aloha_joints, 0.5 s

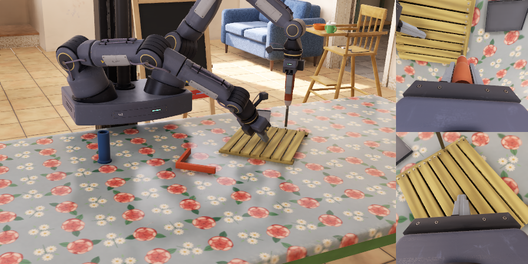R joints -37 94 14 41 12 41 105, 444 376 791, -15 63 -76, 97 23 0, 0. L joints 22 21 -25 92 -7 55 5, 364 522 937, -1 0 -100, -73 69 0, 34. Torso joints 507. Base. Camera 1851 -559 1446, -84 40 -36, 42 91 2
[0.385, 0.361, -0.434, 1.602, -0.121, 0.963, 0.095, 0.31, -0.646, 1.642, 0.237, 0.717, 0.208, 0.715, 1.831, 0.00, 0.507, 0.000, 0.000, 0.000]

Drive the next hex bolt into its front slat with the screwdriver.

[0.397, 0.386, -0.432, 1.608, -0.110, 0.933, 0.087, 0.00, -0.648, 1.651, 0.232, 0.709, 0.205, 0.719, 1.834, 0.00, 0.507, 0.000, 0.000, 0.000]
